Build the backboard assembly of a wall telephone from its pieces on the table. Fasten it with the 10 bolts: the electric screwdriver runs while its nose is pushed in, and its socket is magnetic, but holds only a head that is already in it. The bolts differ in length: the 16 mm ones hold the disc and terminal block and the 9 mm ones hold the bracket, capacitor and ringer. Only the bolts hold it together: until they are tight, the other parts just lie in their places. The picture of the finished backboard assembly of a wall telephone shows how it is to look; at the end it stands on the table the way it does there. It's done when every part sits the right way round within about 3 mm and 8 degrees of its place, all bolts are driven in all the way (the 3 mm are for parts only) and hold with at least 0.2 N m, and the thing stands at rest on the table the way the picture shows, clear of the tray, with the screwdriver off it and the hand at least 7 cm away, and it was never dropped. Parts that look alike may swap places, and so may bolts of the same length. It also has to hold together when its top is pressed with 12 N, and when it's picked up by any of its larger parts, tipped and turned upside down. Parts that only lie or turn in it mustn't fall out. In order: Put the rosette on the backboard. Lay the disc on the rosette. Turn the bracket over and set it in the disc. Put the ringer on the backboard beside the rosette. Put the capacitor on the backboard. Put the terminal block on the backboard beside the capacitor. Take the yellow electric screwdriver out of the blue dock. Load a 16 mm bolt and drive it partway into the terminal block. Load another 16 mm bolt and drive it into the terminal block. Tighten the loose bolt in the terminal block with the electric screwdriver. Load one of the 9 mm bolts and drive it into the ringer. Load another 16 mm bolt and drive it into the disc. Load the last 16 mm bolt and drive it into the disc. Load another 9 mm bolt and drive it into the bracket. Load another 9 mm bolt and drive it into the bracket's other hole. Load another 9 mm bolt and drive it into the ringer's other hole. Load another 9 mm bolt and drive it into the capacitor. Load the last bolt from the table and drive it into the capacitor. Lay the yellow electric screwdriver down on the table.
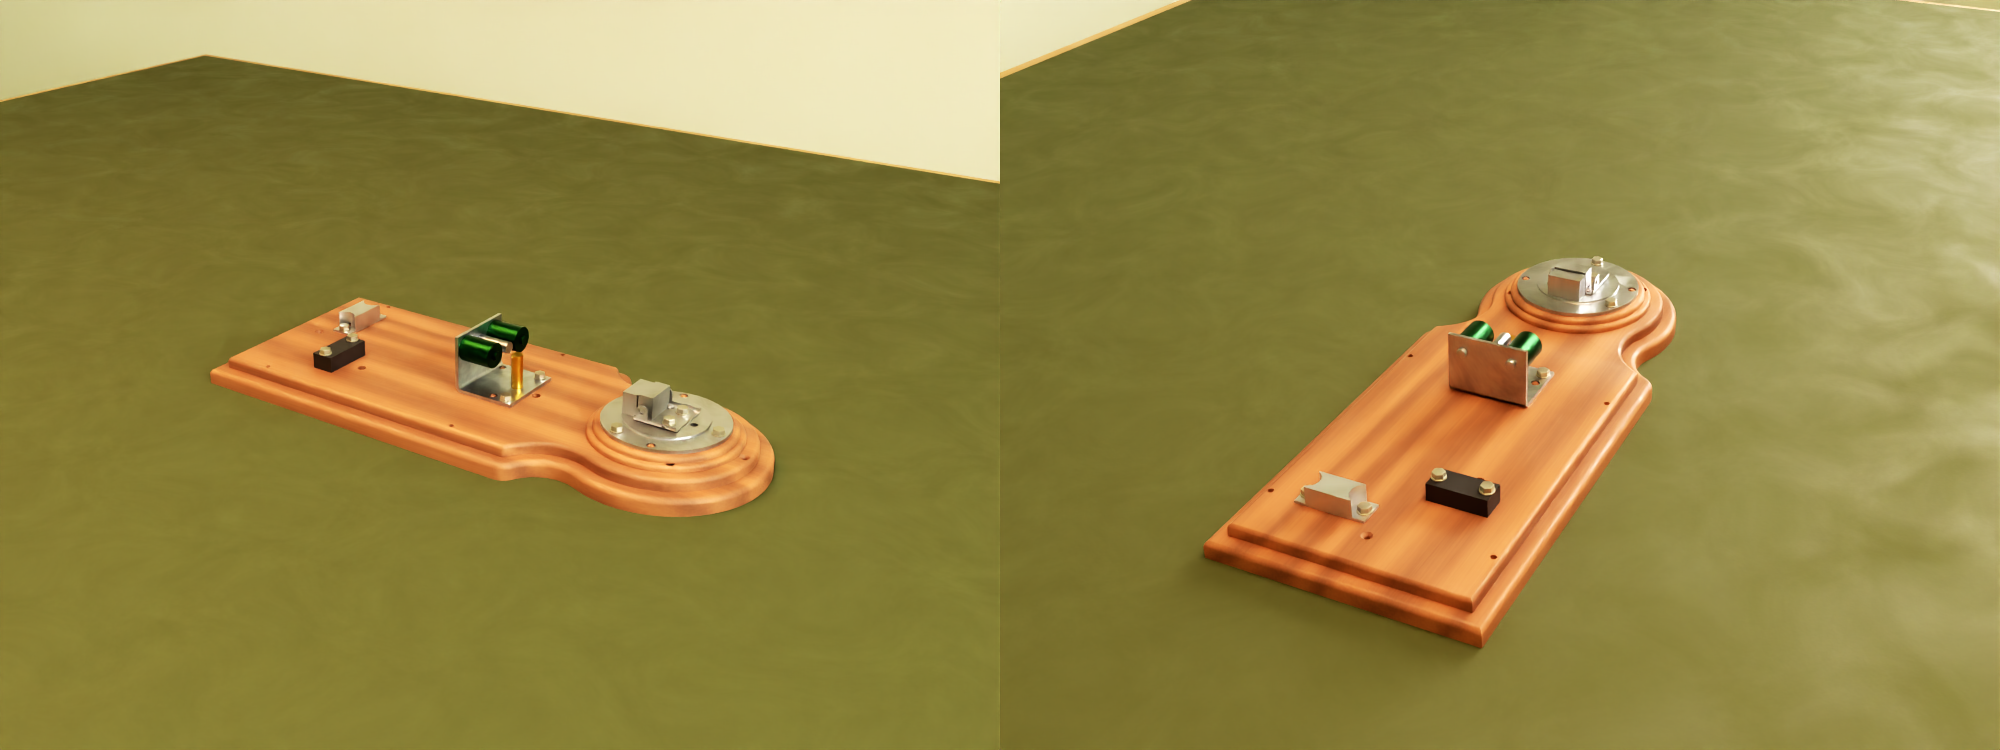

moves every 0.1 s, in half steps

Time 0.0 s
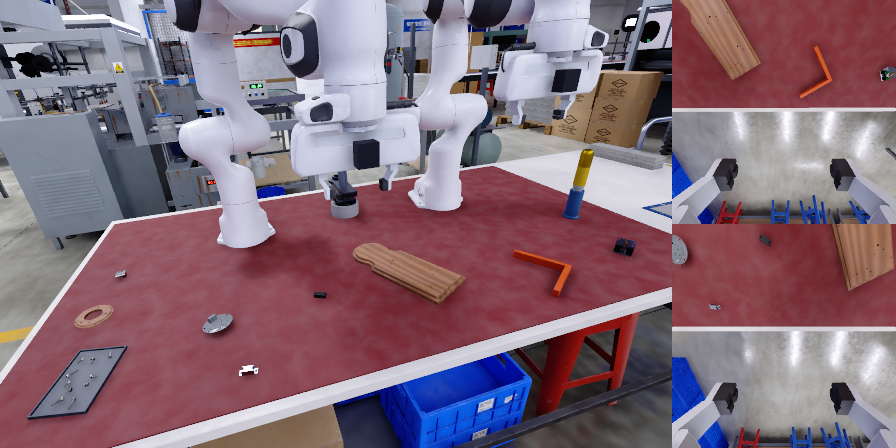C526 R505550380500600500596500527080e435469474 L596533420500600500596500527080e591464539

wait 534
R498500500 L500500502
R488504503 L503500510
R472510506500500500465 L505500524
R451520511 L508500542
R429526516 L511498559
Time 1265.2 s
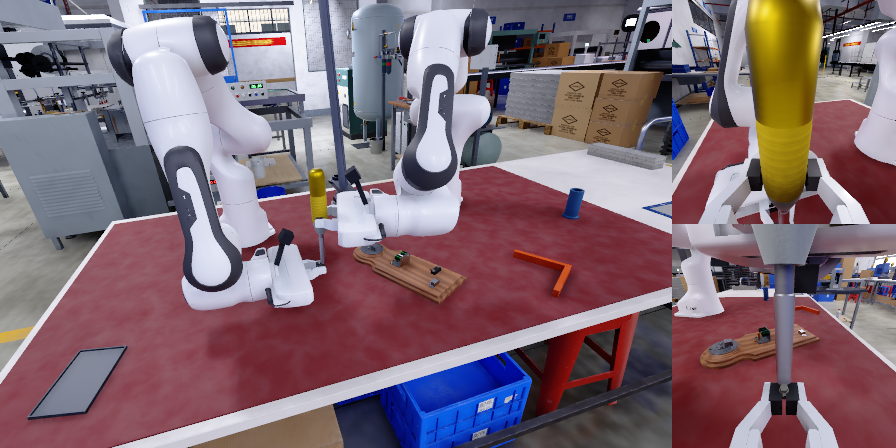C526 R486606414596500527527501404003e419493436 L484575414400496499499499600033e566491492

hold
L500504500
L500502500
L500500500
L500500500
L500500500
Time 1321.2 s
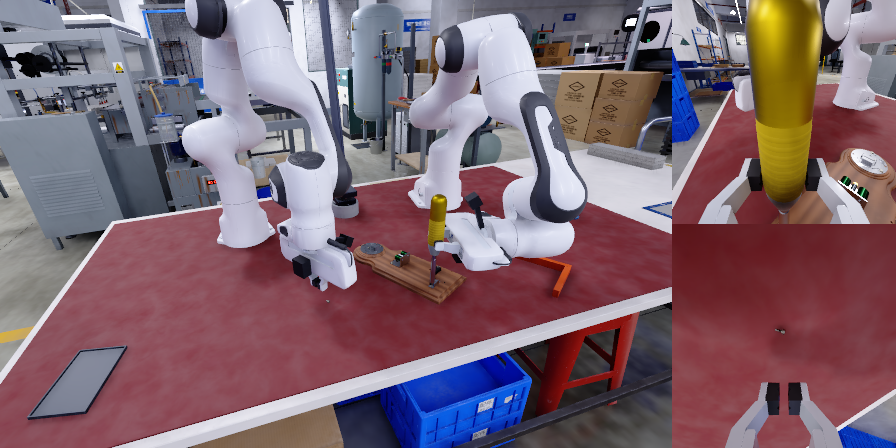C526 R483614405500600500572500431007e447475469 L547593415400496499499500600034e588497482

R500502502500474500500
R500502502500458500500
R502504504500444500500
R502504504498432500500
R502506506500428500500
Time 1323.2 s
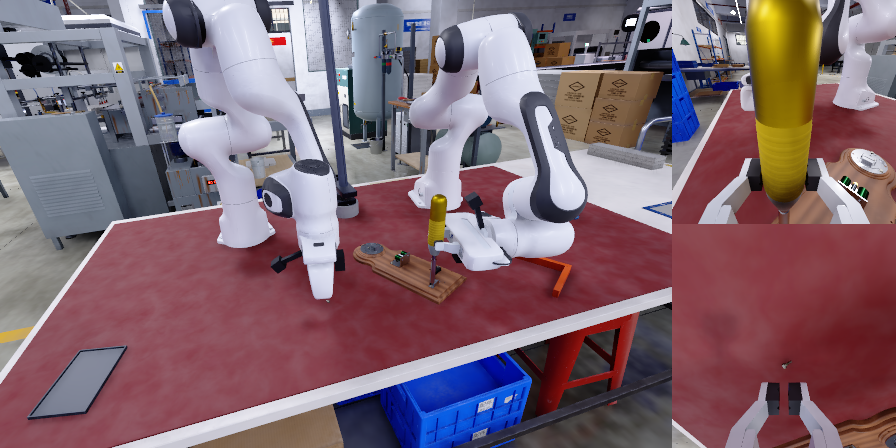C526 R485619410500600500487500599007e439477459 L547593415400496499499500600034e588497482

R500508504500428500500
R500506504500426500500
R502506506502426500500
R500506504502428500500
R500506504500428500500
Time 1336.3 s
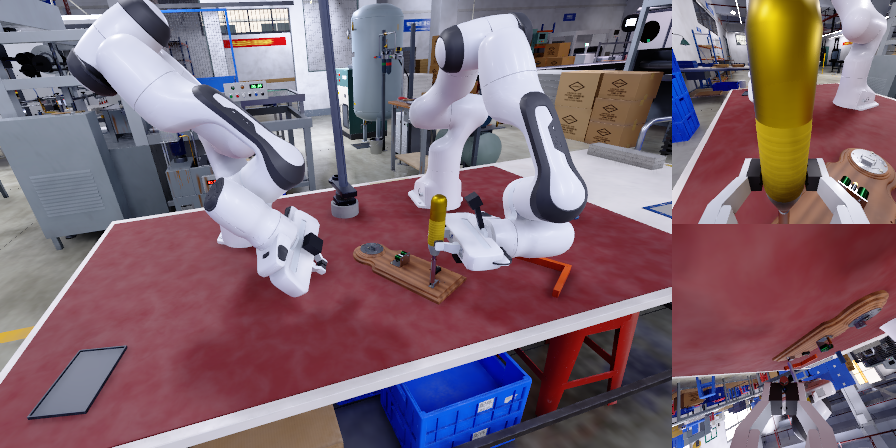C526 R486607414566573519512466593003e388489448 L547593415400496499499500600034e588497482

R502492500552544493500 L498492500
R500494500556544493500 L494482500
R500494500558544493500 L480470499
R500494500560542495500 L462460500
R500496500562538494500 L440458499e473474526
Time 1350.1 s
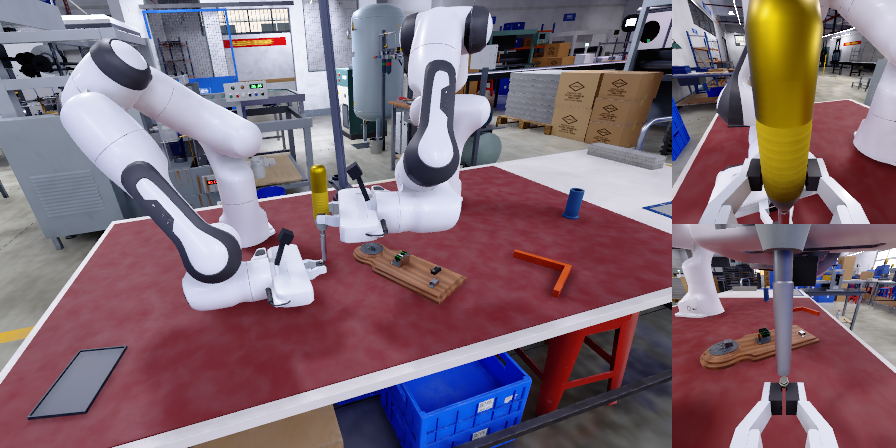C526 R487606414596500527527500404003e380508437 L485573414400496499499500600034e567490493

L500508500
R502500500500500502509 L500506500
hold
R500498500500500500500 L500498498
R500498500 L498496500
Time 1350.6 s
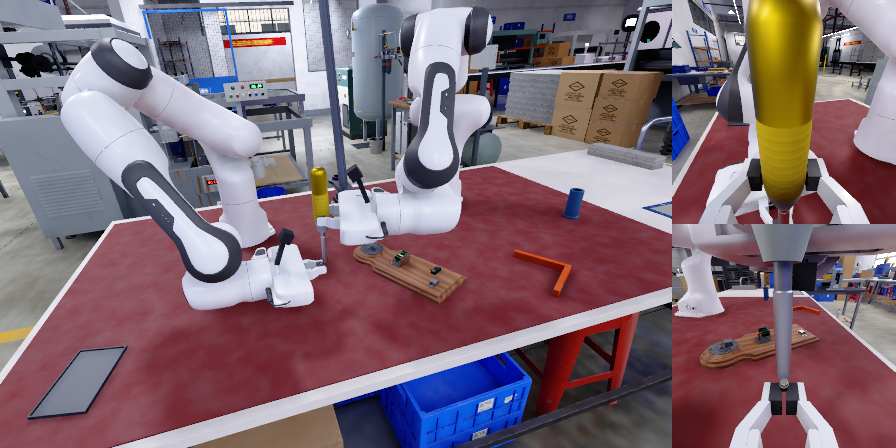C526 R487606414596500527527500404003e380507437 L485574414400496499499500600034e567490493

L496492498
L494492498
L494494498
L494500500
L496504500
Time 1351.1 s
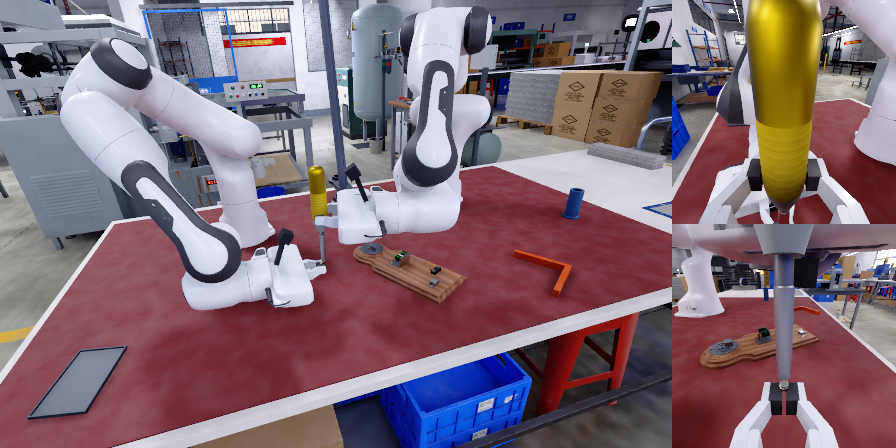C526 R486606414596500527527500404003e380507437 L484573414400497499499500600034e567490493

L496506500
L498506500
L500508500
L500508500
L500506500
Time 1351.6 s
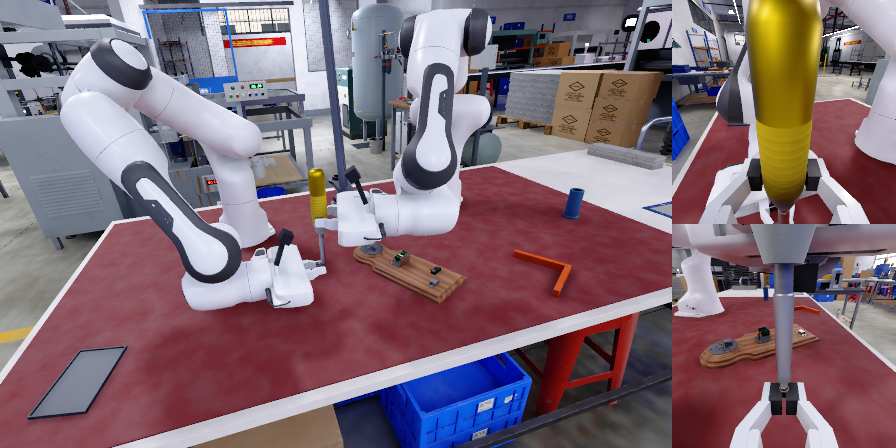C526 R486606414596500527527500404003e380507437 L484575414400496499499500600034e567491492

hold
L498506500
L498504500
L498502502
L500500502
L500500500
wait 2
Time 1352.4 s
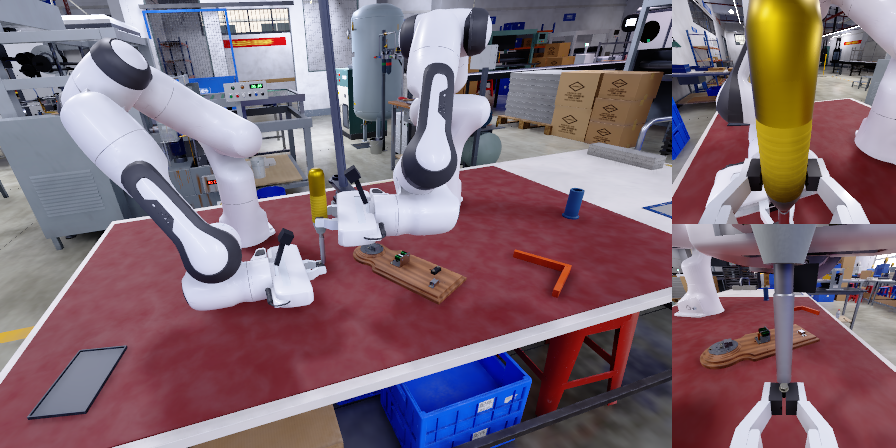C526 R486606414596500527527500404003e380507437 L484574414400496499499500600034e567491492

hold
hold
hold
hold
hold
hold
L498500500
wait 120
L498498500
L498494500
L500490500
L498486500
L498484500
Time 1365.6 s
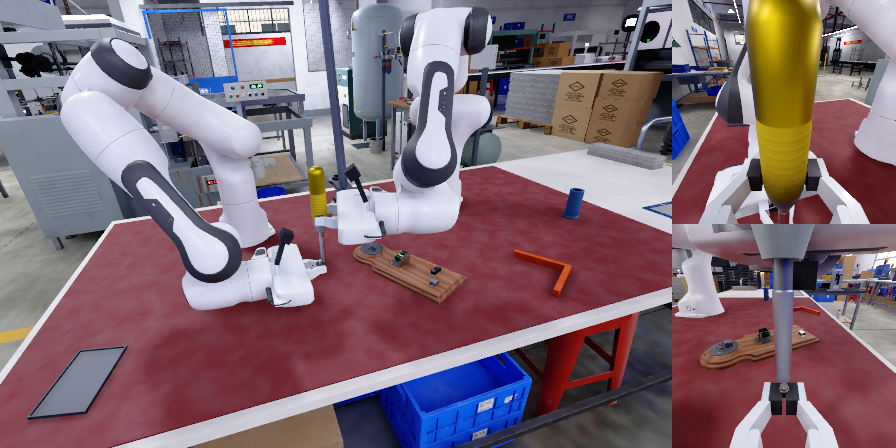C526 R487605414596500527527500404003e380507437 L484573414400496499499500600034e567490493

L498486500
L502490498
L502492498
hold
hold
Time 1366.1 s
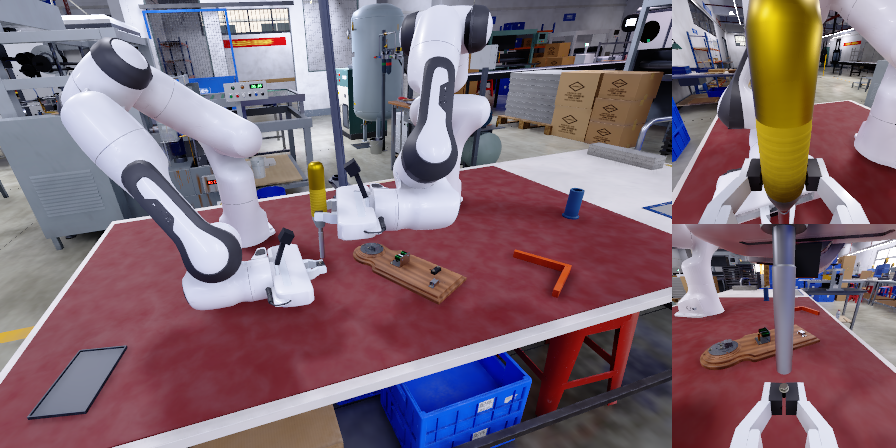C526 R487606414596500527527500404003e380507437 L484571414400496499499500600034e567489494

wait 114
L498500500
hold
L496502500
L494504498
L492504498
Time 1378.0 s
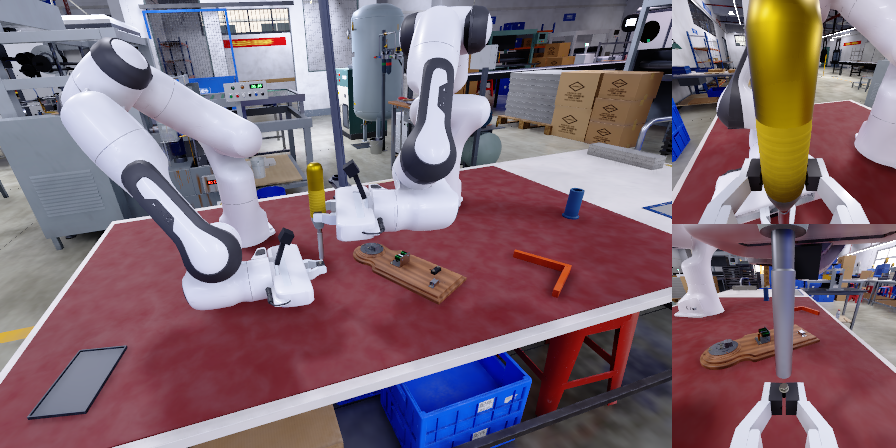C526 R487606414596500527527500404003e380507437 L483571414400496499499500600034e567490493

L494502498
L498502498
L500504498
L500504498
L500504500
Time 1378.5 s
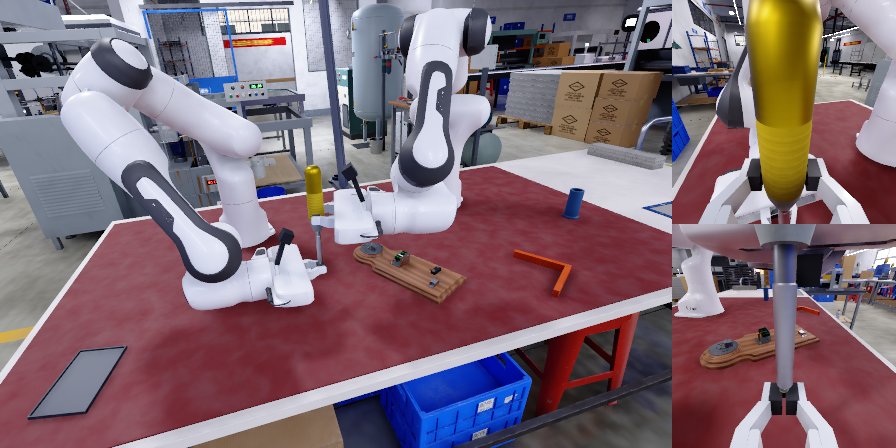C526 R487606414596500527527500404003e380507437 L482573413400496499499500600034e566491492

L500506500
L500506500
L500506500
L500506500
L500508500
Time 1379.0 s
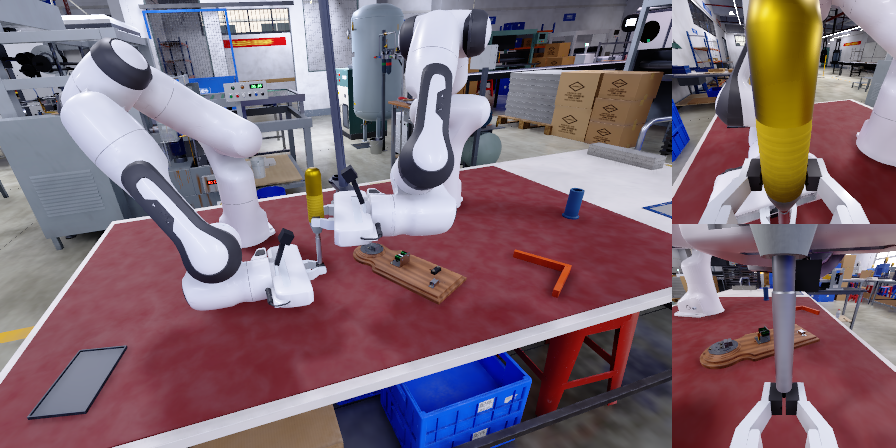C526 R486606414596500527527500404003e380507437 L482574413400496499499500600034e566491492

L502508500
L502508502
L502508500
L500508500
L500504500
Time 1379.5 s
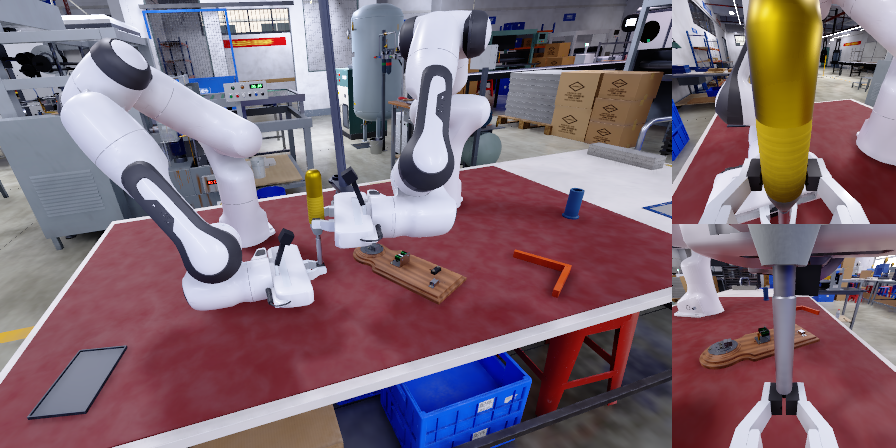C526 R487606414596500527527500404003e380507437 L482575413400496499499500600034e566492491

L500500500
L500500500
L500500500
hold
hold
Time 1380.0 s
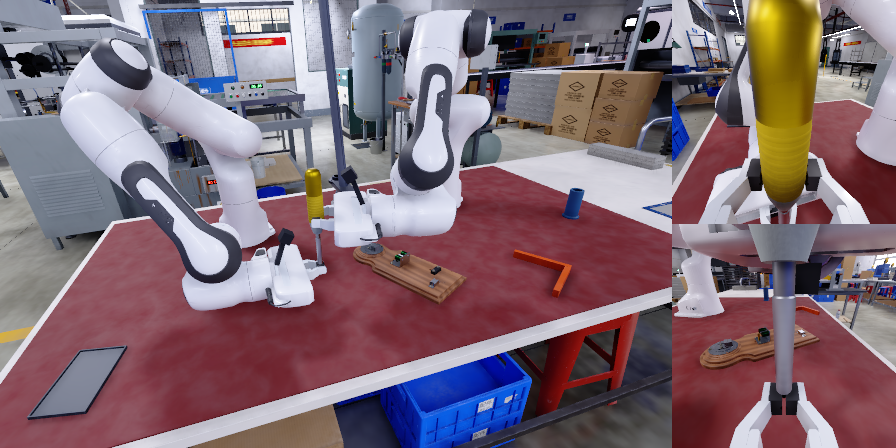C526 R487606414596500527527500404003e380507437 L482574413400496499499500600034e566491492

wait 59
R500498500500500500514
R500498500500500500512
hold
R500500500 L500498500
hold
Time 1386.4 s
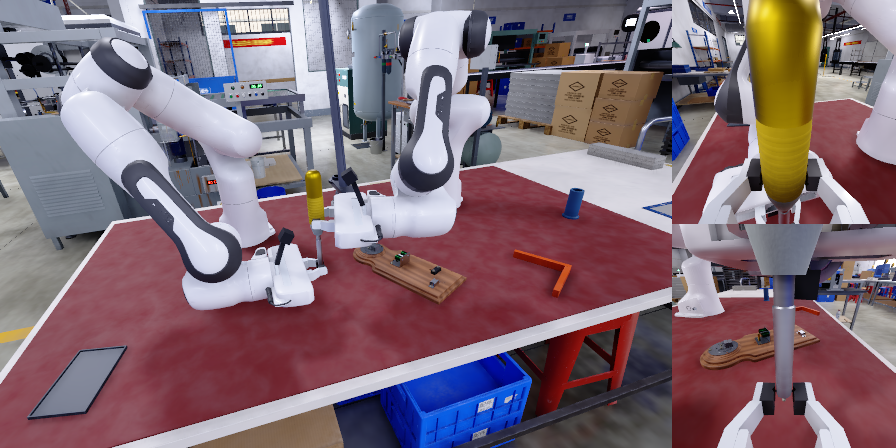C526 R487605414596500527527500404015e380507437 L482575413400496499499500600034e566492492

hold
hold
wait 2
L504496502
L510494503
R500498508500500502500 L524494505
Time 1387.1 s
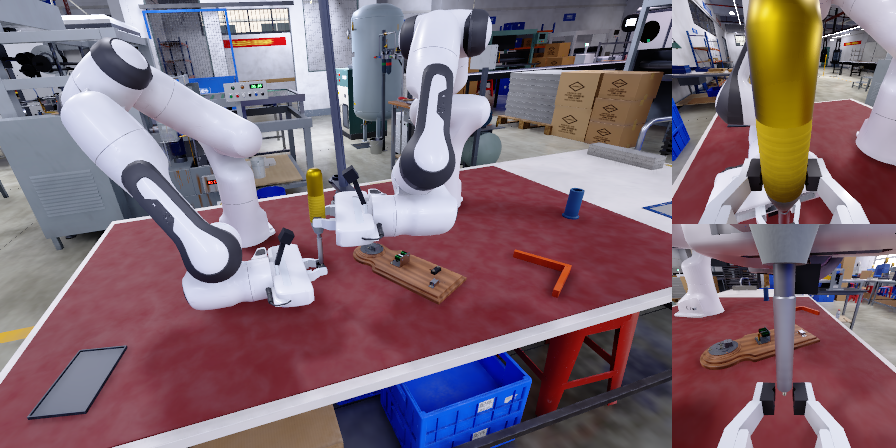C526 R487606414596500527527500404015e380507437 L483574414400496499499500600034e567491492

R503496518498500506497 L541496508e508488508
R508494534497500512509 L561500511
R511492549495500516500e513458521 L577504512
R520490561493500522497 L593512509
R530492564492500527500 L601518506
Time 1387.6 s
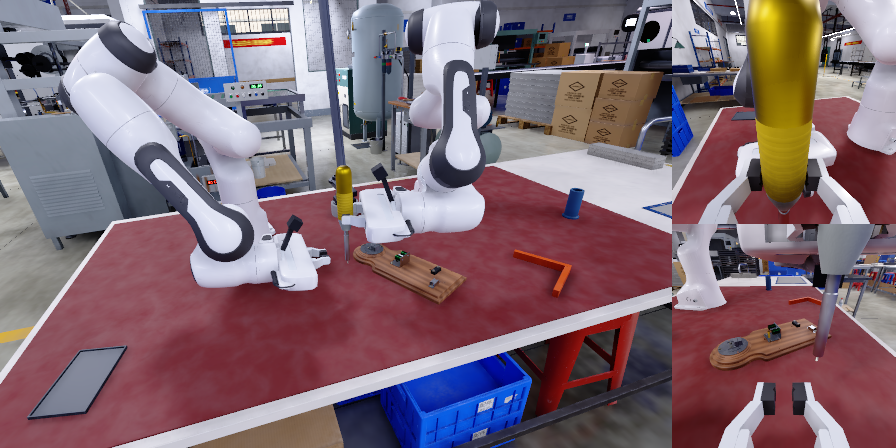C526 R489604424596512526526500404009e383498442 L500575416400496498498500600034e572487494

R545498555492498529500 L603520506
R554506537494498526500 L605520508
R571516518494498526500 L603518510
R586524501492500527500 L599518508
R605530484492500527500 L599518508e527508486
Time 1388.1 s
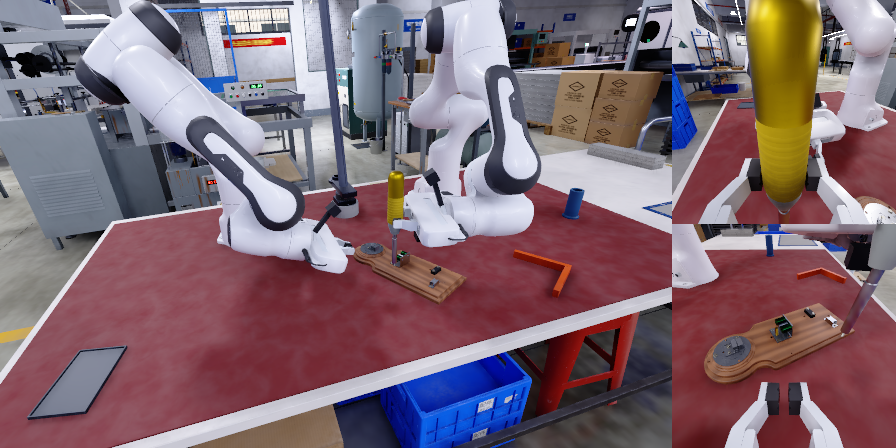C526 R505607432589537525527500404008e399493439 L527580418400496498498500600034e582487492

R618536465494500526500 L601518508
R624544455494500526500 L597522506
R621548447491500525500 L584528505
R596544454493502518500 L560534505
R564536468495502512500 L538536502
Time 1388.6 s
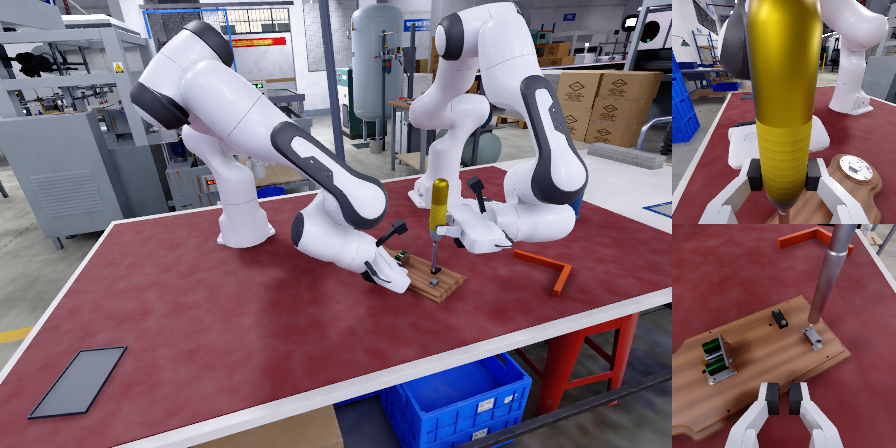C526 R533617423580555524528501404008e428504429 L548586420400496499499500600034e589491487

R529526482 L516530501
R512514493496502502500 L506524500
R500508494 L500514500
R500502498 L500508500
hold
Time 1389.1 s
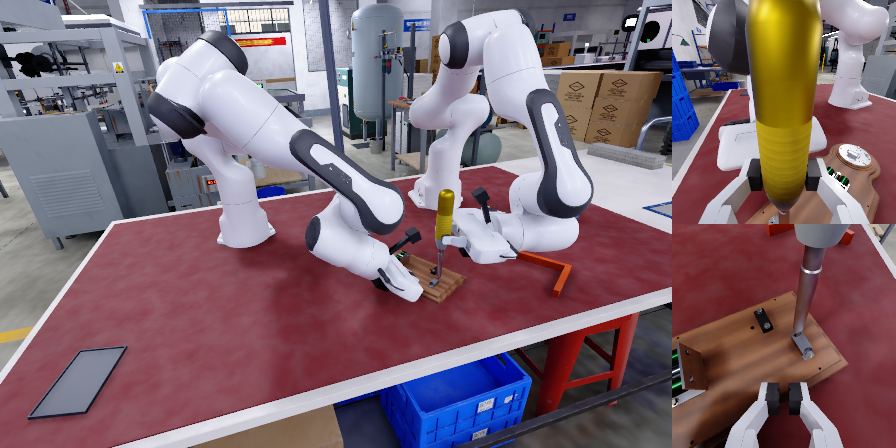C526 R539622420578559522527500404008e433508427 L552592420400496499499500600034e590495484

hold
hold
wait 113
L500500502
hold
L500502502
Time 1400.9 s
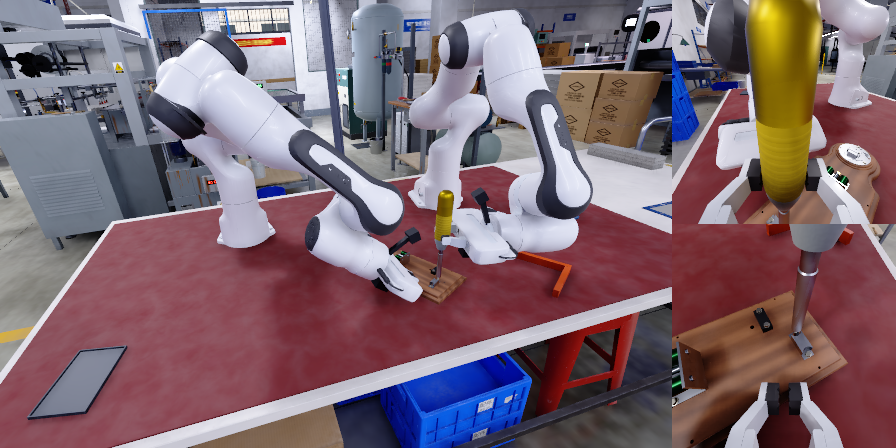C526 R539622420578559522527500404008e432508427 L552593420400496499499500600034e590495484

hold
L498502500
hold
L500502500
L500504498
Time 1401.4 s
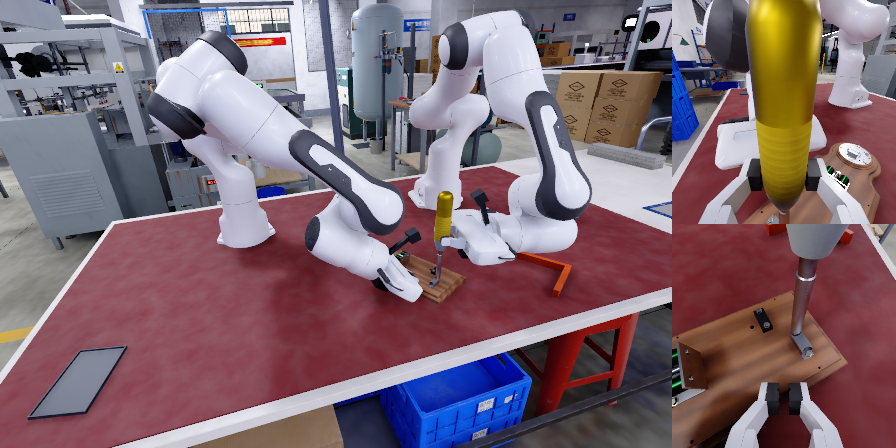C526 R539622420578559522527500404008e432508427 L552593421400496499499500600034e590495483

L500506500
hold
L500502500
L500502500502500500500
hold
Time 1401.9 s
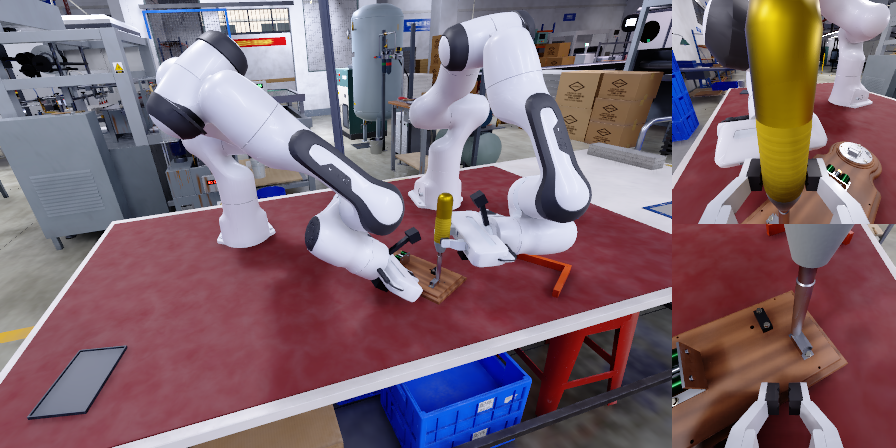C526 R539622420578559522527500404008e432508427 L552594420400496499499500600034e590496483

hold
hold
hold
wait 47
L500500500
L500502500
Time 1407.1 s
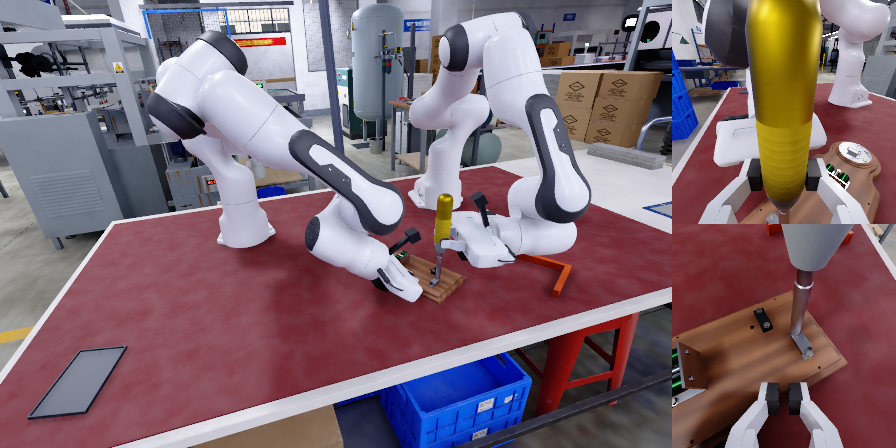C526 R539622420578559522527500404008e432508427 L552595421400496499499499600034e590496483

hold
L500502500
L500502500
L500502500
hold
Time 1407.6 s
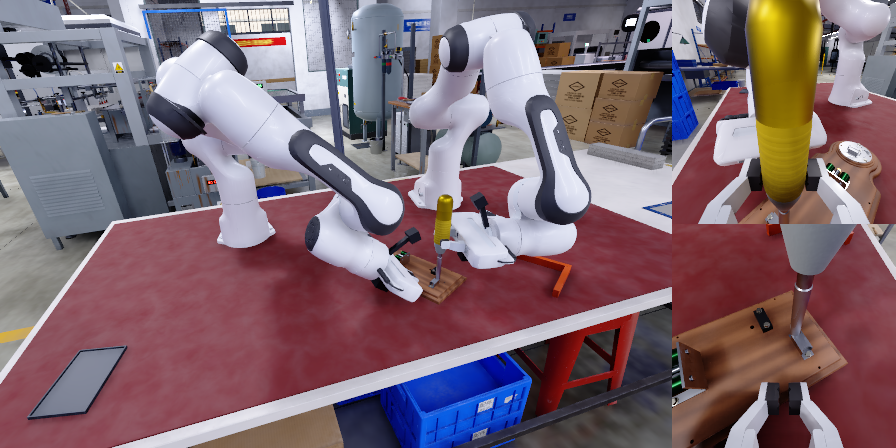C526 R539622420578559522527500404008e432508427 L552595420400496499499499600034e590496482

L502504500
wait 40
L500504500
hold
L500506500
hold
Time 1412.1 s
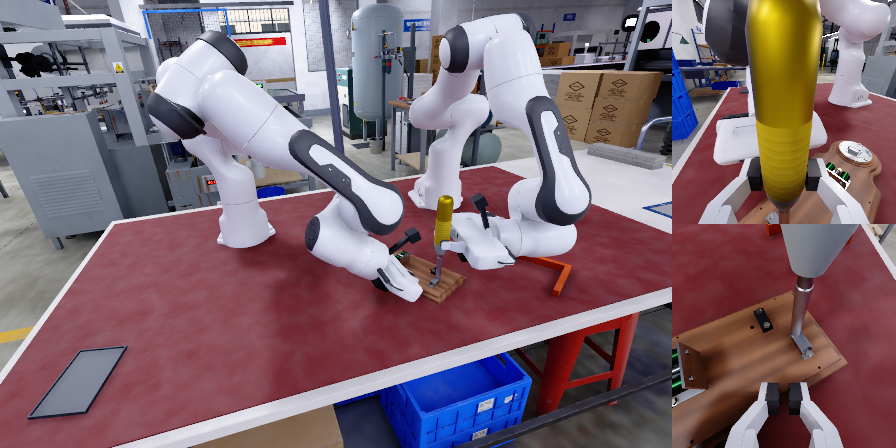C526 R539622420578559522527500404008e432508427 L552596420400495499499499600034e590497482

L500506500
hold
hold
L500506500e492506496
hold
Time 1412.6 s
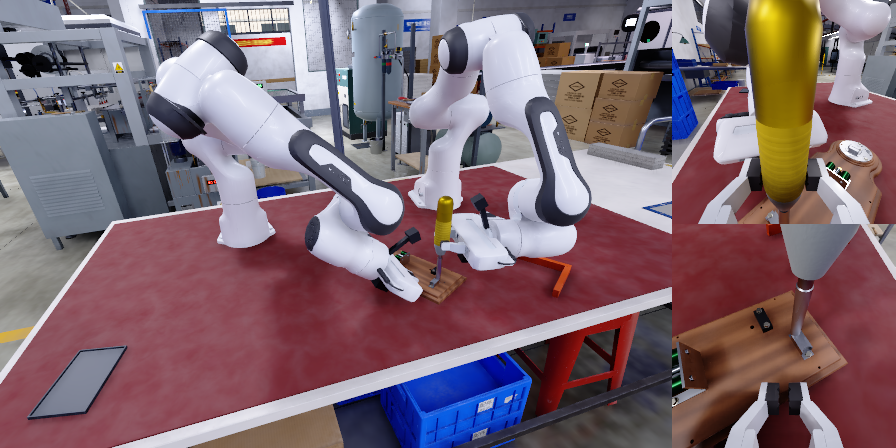C526 R539622420578559522527500404008e432508427 L552596420400496499499499600034e589497482

hold
L500504498
hold
hold
hold
